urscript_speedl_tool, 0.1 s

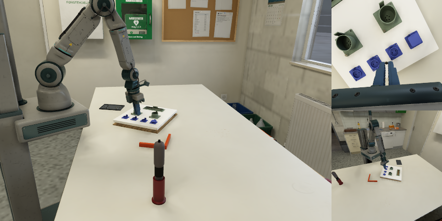R -147 486 1290, 14 98 12, 66 0 -75, 6. Base. Camera 569, 1 34 94, 100 -2 0

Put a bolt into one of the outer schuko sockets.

speedl(in_tool([-0.020, 0.033, 0.060, 0.01, 0.12, 0.16]), a=5)
rq_move(255)
set_base([0.000, 0.000, 0.00])
